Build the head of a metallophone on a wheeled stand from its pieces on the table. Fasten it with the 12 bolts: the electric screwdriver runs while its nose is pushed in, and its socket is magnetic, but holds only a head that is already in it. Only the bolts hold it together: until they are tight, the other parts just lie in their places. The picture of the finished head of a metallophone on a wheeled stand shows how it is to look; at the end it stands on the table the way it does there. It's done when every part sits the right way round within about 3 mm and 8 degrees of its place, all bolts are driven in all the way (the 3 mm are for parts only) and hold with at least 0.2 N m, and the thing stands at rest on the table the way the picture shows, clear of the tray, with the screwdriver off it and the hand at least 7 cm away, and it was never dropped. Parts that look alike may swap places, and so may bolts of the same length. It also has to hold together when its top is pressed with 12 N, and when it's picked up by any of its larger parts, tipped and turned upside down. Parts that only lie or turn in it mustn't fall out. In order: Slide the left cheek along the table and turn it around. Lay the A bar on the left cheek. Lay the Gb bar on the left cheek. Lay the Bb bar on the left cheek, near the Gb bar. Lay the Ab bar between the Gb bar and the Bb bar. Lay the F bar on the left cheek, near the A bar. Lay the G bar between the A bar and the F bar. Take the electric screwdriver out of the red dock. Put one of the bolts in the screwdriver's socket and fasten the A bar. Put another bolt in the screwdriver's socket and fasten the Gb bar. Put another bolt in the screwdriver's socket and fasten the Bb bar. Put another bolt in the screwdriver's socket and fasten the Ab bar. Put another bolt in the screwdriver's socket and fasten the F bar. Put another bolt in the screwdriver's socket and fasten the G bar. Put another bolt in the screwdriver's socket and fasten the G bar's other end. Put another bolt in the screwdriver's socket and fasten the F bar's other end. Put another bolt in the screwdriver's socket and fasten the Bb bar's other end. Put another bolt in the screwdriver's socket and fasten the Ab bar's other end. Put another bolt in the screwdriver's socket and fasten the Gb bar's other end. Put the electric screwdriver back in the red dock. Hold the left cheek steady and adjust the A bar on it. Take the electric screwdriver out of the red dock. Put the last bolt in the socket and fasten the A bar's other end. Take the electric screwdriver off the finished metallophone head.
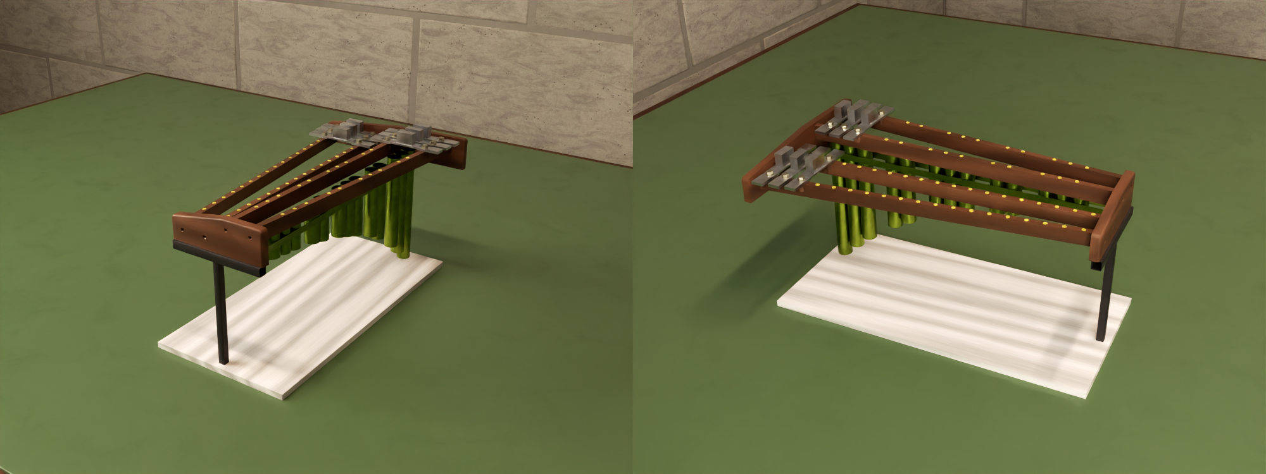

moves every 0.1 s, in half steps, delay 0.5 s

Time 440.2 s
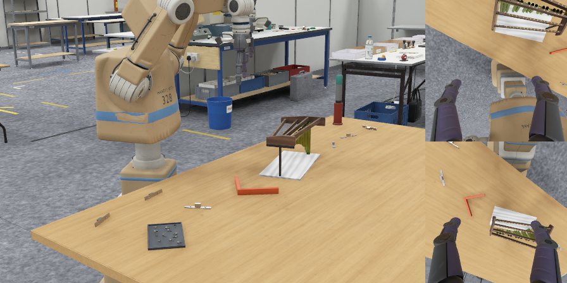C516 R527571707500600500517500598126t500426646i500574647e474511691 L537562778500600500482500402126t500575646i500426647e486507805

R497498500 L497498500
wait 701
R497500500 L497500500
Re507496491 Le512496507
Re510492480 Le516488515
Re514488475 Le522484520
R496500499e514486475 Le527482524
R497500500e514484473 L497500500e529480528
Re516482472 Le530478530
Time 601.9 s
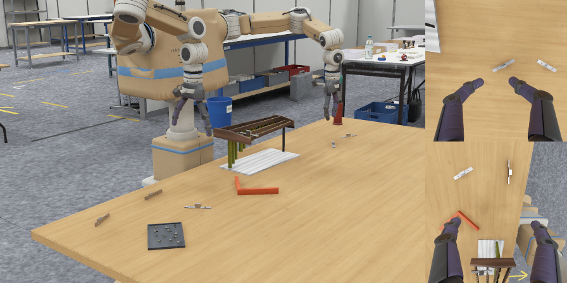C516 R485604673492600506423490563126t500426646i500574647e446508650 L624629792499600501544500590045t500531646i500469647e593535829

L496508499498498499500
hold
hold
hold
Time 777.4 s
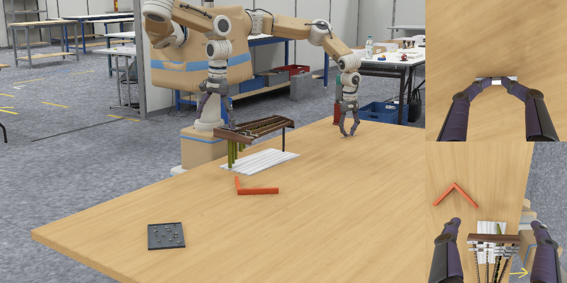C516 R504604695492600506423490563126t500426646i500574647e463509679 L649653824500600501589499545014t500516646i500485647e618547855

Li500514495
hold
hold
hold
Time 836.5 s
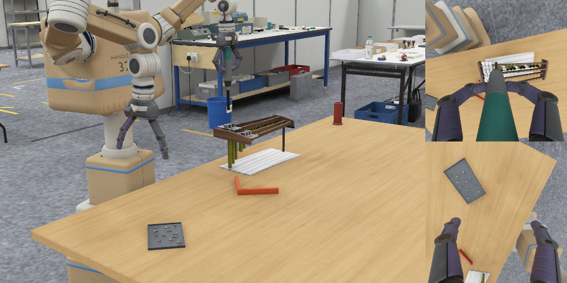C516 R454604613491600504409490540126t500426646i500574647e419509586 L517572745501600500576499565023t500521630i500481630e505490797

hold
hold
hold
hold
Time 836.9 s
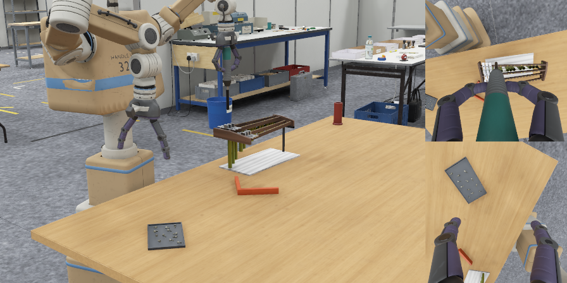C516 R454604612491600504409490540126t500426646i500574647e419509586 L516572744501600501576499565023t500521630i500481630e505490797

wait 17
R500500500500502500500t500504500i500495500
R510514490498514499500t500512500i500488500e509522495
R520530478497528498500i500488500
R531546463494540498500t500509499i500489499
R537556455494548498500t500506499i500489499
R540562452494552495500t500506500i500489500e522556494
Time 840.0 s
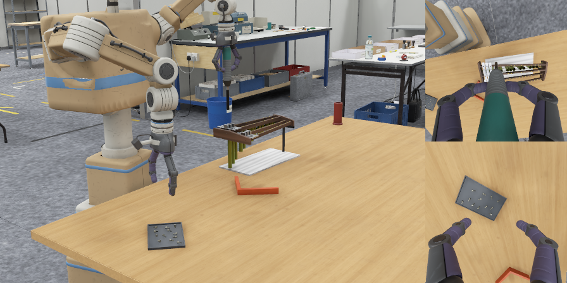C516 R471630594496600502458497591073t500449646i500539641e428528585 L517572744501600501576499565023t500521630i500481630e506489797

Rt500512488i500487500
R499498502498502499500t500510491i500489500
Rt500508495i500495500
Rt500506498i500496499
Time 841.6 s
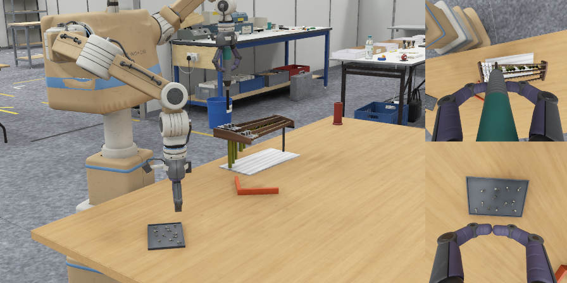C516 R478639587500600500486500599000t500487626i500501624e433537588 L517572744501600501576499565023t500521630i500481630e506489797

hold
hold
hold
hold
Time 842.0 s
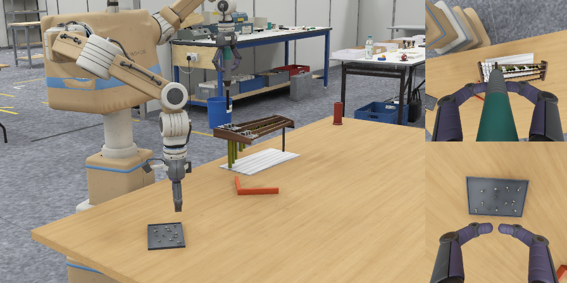C516 R478639587500600500486500599010t500487630i500513630e433537588 L517572744501600501576499565023t500521630i500481630e506489797

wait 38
R497498500498490499500
R491502498497472498500
R486506495497452498500
R483510492495438496500e486508492
R483510489492430497500
R480510490491426498500e479514488
R481510488491422498500e475518486
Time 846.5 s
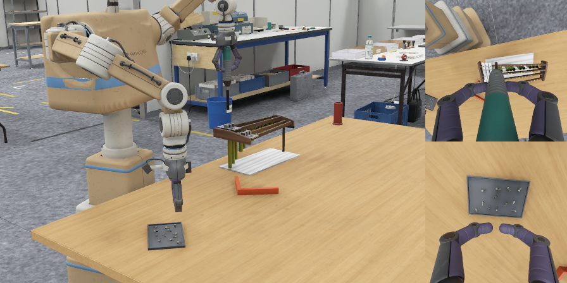C516 R477640586501600499477501597010t500487630i500513630e433537588 L517572744501600501576499565023t500521630i500481630e506489797

R481512488491422498500 Le501502496
R481510488488422499500e479514491
R480510490487422500500
R477516490486422502500e476518492
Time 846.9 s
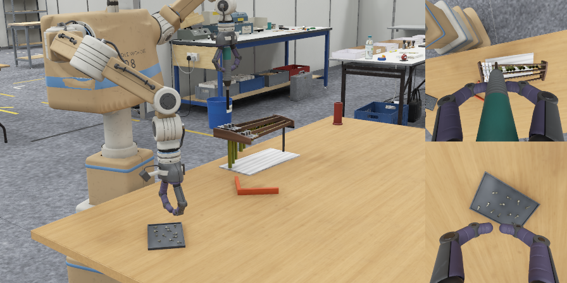C516 R474642584503600496434505575010t500487630i500513630e429538585 L517572744501600501576499565023t500521630i500481630e505490797

R482512491486422502500
R481514492488424503500e479516494
R482514491485422503500
R482512491485428503500
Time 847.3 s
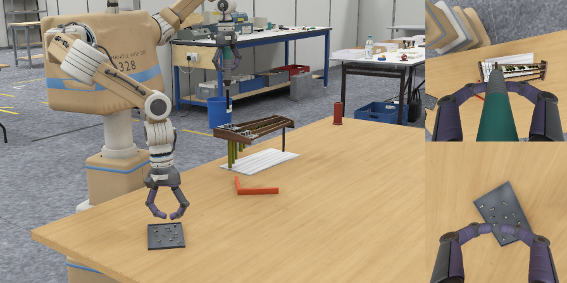C516 R470646581508599491402510520010t500487630i500513630e423541583 L516572744501600501576499565023t500521630i500481630e505490797

R485510493486434505500e484512495
R488510496489448504500
R488516496492464504500
R495514496494480501500
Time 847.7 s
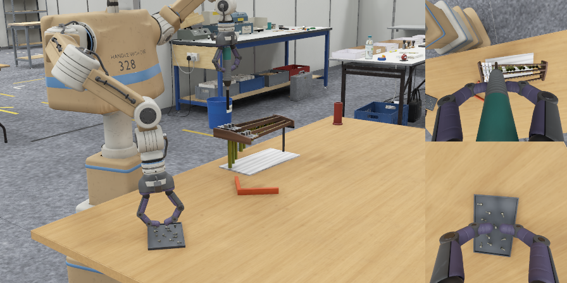C516 R467649579511599487405507471010t500487630i500513630e418543581 L517572744501600501576499565023t500521630i500481630e506489797

R498506499497492500500
R499500502
hold
hold
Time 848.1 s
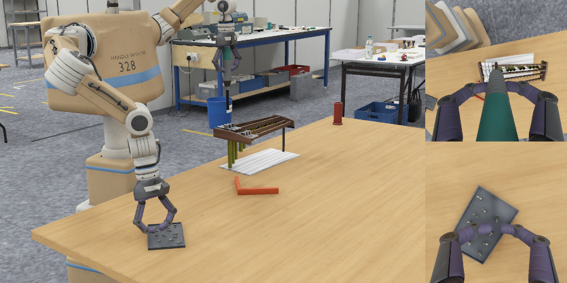C516 R464652577514598484423500436010t500487630i500513630e416545580 L516572744501600501576499565023t500521630i500481630e505490797

hold
hold
hold
hold
hold
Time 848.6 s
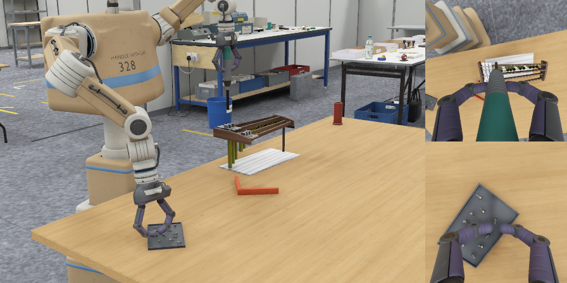C516 R464654577514598483425500433010t500487630i500513630e416545581 L516572744501600501576499565023t500521630i500481630e505490797

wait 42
R499498502
R502510501500496500500
R503520502500494500500
R502514501
R500504500
hold
hold
hold
hold
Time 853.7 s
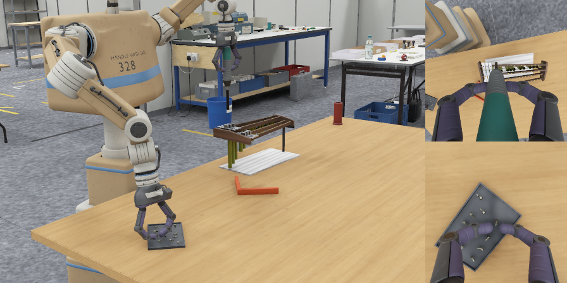C516 R465657577514598484427499431010t500487630i500513630e417547581 L517572744501600501576499565023t500521630i500481630e505490797

hold
R499498502
R498500503
R498502503
R499504502
R499504502
R499496502
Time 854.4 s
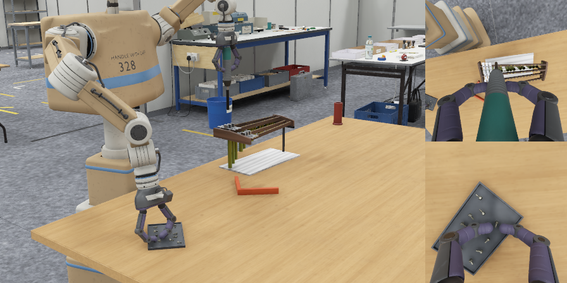C516 R465657577515598484427500431010t500487630i500513630e417548582 L516572744501600501576499565023t500521630i500481630e505490797

Rt500499501
hold
hold
hold
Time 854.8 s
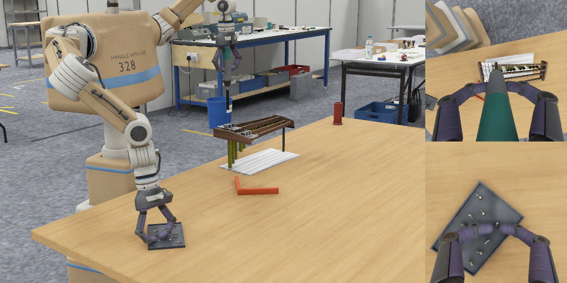C516 R465658577515598484427500431009t500487629i500513630e418548582 L516572744501600501576499565023t500521630i500481630e505490797

hold
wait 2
R497498500
R497500500498498499500
hold
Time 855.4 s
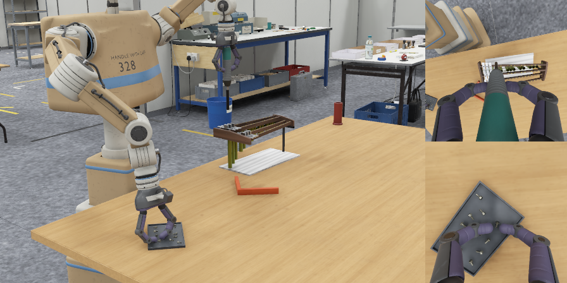C516 R465658577515598484427500431010t500487630i500513630e418548582 L516572744501600501576499565023t500521630i500481630e505490797

R497500500t500499501
Rt500500501i500499500
Rt500504500i500495500
hold
Rt500504500
Rt500503501i500496501
Rt500503501i500496501
Rt500503501
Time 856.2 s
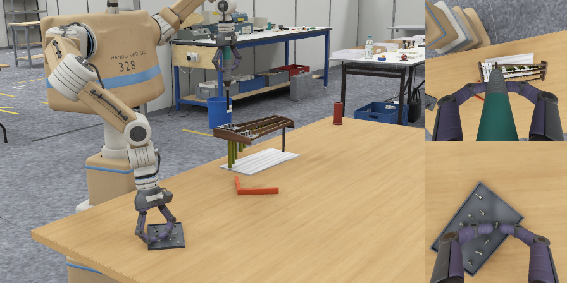C516 R465658577515597483428500431009t500487630i500512630e417548582 L517572744501600501576499565023t500521630i500481630e505490797

Rt500499500i500499500
Rt500501498i500495497
Rt500504497i500492495
Rt500505496i500491494
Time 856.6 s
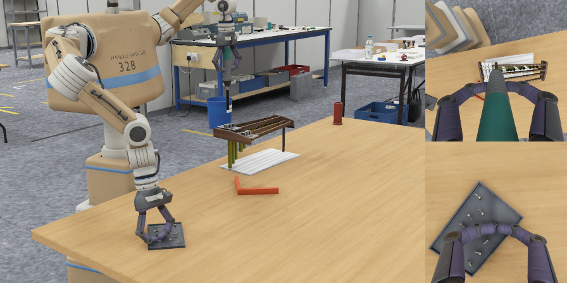C516 R465658577515597483428499431000t500492629i500507630e417548582 L516572744501600501576499565023t500521630i500481630e505490797

Rt500506497i500491495
hold
R500500503501500498500
hold
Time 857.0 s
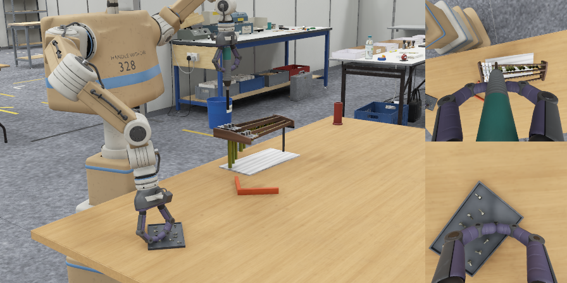C516 R465658577515597483428499431000t500492629i500506630e417548582 L517572744501600501576499565023t500521630i500481630e505490797

hold
hold
hold
hold
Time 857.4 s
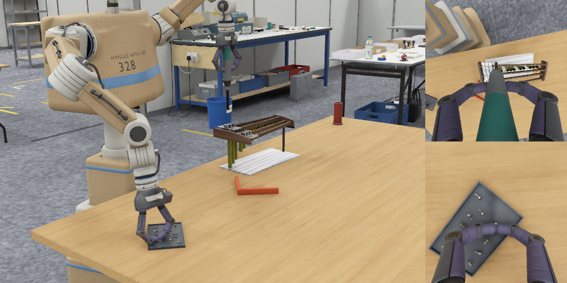C516 R465658577515597483428500431000t500493629i500506630e417548582 L516572744501600501576499565023t500521630i500481630e505490797

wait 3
R501490506501502498500 L496496495500510500500
R505476514505508496500 L493498479500528500500
R509468525512520494500 L490500464500546500500
R511472539522530492500 L487500455500562500500
R516478548526538490500 L485500451500570500500
R518482555530542490500 L488498447499576502500e502490446
R519484557531542493500i500491494 L489498449499576502500
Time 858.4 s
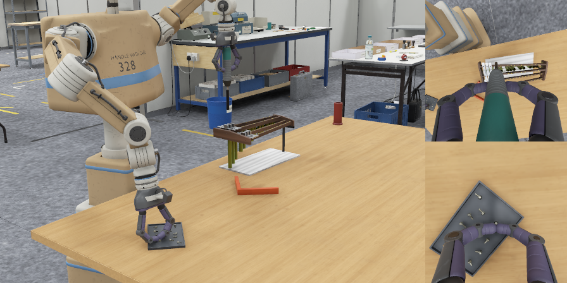C516 R466656578516597484426501433000t500493630i500506630e417547581 L516572742501600501581499558023t500521630i500481630e506489795

R516484558532544494500 L489498446499578502500
R517486556532544497500 L489498446497576500500
R517486556534544499500 L487500445497578500500e490492444
R518486555534544501500 L488502447497578500500
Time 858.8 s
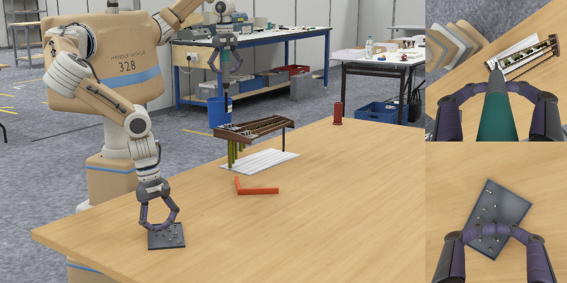C516 R468652586519598495414514452000t500493630i500506630e414546580 L514573733501600501598499520023t500521630i500481630e507488785

R518486555536544503500 L487502445497578500500
R518486555536544505500 L489506446497576500500
R519486557538544507500 L489508446497578500500
R517486559538544509500 L488514453497576500500
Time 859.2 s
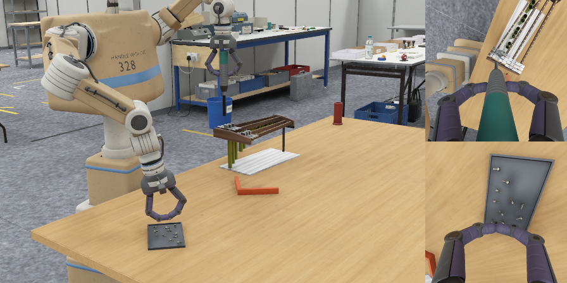C516 R472649598523597511404524486000t500493630i500506630e413548580 L512573720500600500593500464023t500521630i500481630e506486773

R517488559539544512500 L491524463497574500500e488508450
R519486557539544515500 L494532478497566500500
R519486557541544516500 L499530492497554500500
R519486557542544517500 L499522502498538499500
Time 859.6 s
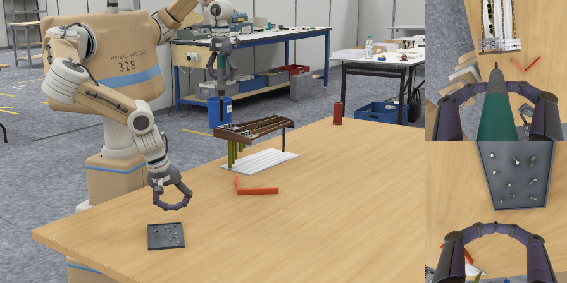C516 R477646611527592530406519528000t500493630i500506630e413551581 L509575707499600500553501415023t500521630i500481630e503486761

R519486557541542519500
R519484557541540522500
R517486556542540525500 L499496504
R517488553542540525500e507524513
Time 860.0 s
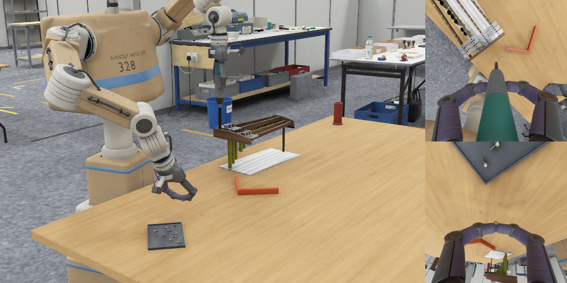C516 R481644622529585543417500556000t500493630i500506630e414556582 L508581701498600500512500401023t500521630i500481630e502488753

R517488553543540526500
R517488556544540529500
R516490561545538530500
R516488561545536530500
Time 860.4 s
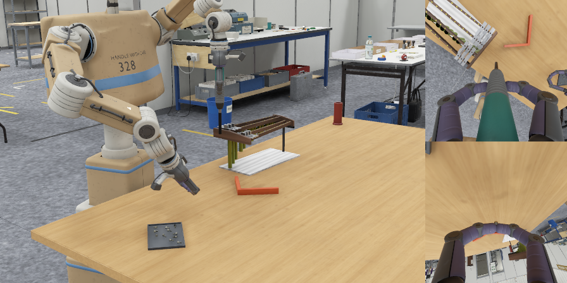C516 R486641636533573560444464575000t500493630i500506630e415561585 L508583701499600500501500400023t500521630i500481630e502488753

R517486559545536533500
R517486556544536534500
R517488556546534536500
R517488559549532535500
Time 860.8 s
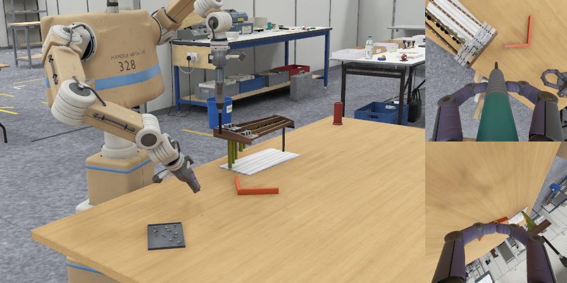C516 R490639647537560571476432570000t500493630i500506630e415568588 L508583701499600500501500400023t500521630i500481630e502488753

R517488559549532535500
R519488557547532537500
R516488561549530538500
R516488561549528538500
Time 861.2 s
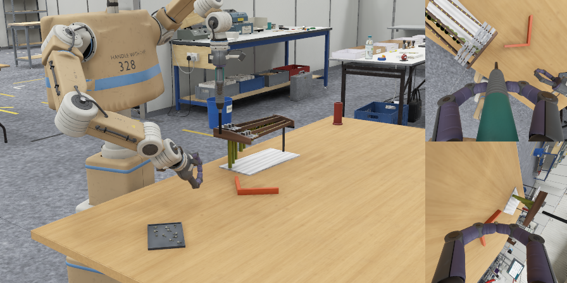C516 R493637658543547577508413549000t500493630i500506630e415576593 L508583701499600500501500400023t500521630i500481630e502488753

R518488562551528539500e494544546
R519488560551528539500
R517488559553526539500
R516488558552526538500
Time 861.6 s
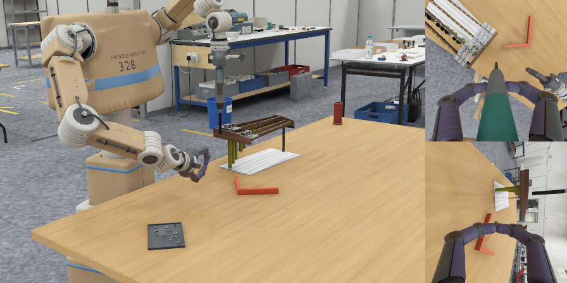C516 R498634670550532581540409512000t500493630i500506630e413586601 L508583701499600500501500400023t500521630i500481630e502488753

R513488558552524538500
R514488557555524537500
R516488558555522537500
R516488555551520535500
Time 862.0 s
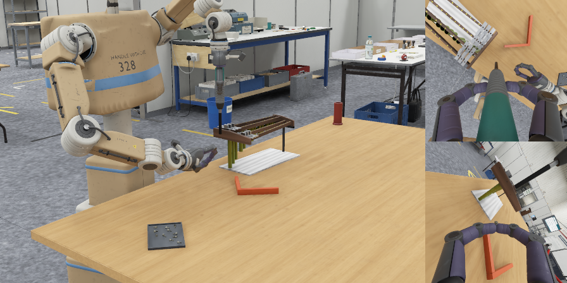C516 R502632684560516579564432465000t500493629i500506630e411595612 L508583701499600500501500400023t500521630i500481630e502488753

R515490549545518530500
R509492535532514520500
hold
R499498504503502502500
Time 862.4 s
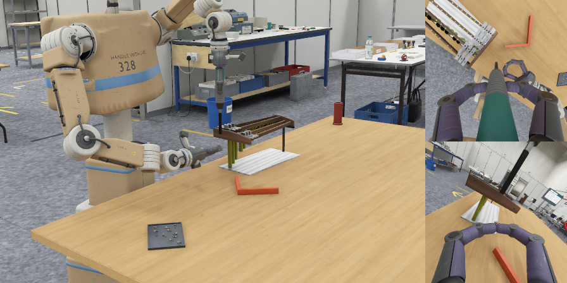C516 R506629696569504572570471435000t500493629i500506630e408603627 L508583701499600500501500400023t500521630i500481630e502488753

hold
hold
R497496500
hold
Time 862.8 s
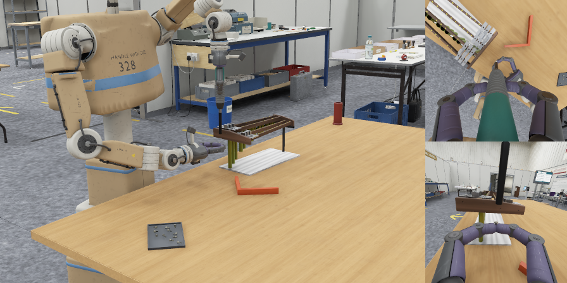C516 R509628703575499566566499425000t500493629i500506630e406606638 L508583701499600500501500400023t500521630i500481630e502489753

hold
hold
hold
hold
hold
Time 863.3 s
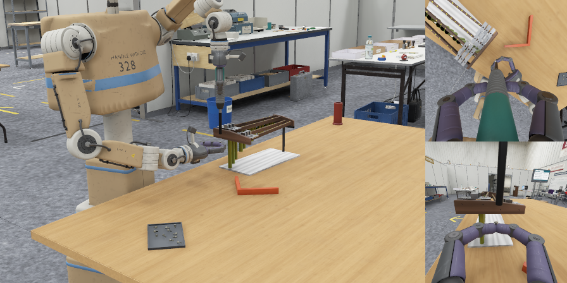C516 R509628703576499565565500424000t500493629i500506630e406606638 L508583701499600500501500400023t500521630i500481630e502489753

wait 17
L497496500500492500500
L499496502500476500500
L500496503500456500500
L500496503500440500500
L498496503500430500500
L498496503498424499500
L498494503498424499500e508508506
L499496502500428500500
